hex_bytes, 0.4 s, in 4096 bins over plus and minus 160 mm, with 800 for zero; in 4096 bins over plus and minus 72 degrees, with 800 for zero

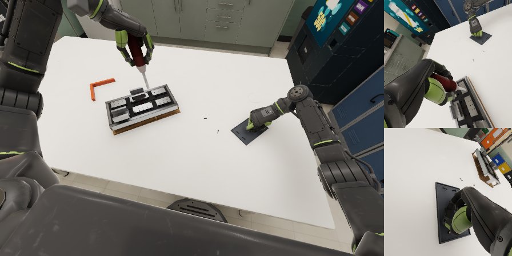R 282 562 364, -5 100 0, -99 -5 -13, 0, tips 18 40 104, 19 54 105, 7 44 64, -10 42 57, -21 41 52. L -159 253 426, -2 100 1, -89 -1 -46, 27, tips 15 -22 124, 23 -63 125, 6 -64 125, -10 -43 56, -22 -42 51. Base. Head 12 56. Camera 559, 0 83 56, 100 0 0

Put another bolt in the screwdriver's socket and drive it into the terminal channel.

8037F97CB800800800FFF8008008007F67F4809800800800800800800800800800800800800800800800E197ED801800800800800800800800800800800800800800800800800800800
